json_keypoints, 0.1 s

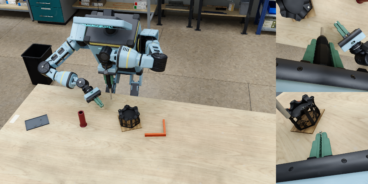R 437 -4 831, 50 78 -39, 80 -58 -13, 2. L 418 64 1026, -1 0 -100, 0 -100 0, 28. Base. Camera 1744 590 2098, -75 -19 -64, -23 97 -3
{"right": {"points": [377.1, -97.3, 878.0, 427.9, 2.2, 832.9, 445.4, -10.4, 830.0]}, "left": {"points": [420.1, 63.8, 1145.9, 418.3, 40.2, 1025.8, 418.4, 87.9, 1025.9]}, "base": [0.0, 0.0, 0.000]}

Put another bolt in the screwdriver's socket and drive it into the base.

{"right": {"points": [361.6, -65.9, 869.1, 412.9, 37.9, 836.0, 429.9, 27.3, 835.1]}, "left": {"points": [420.0, 63.9, 1146.6, 418.3, 54.1, 1026.6, 418.3, 74.1, 1026.7]}, "base": [0.0, -0.2, 0.000]}
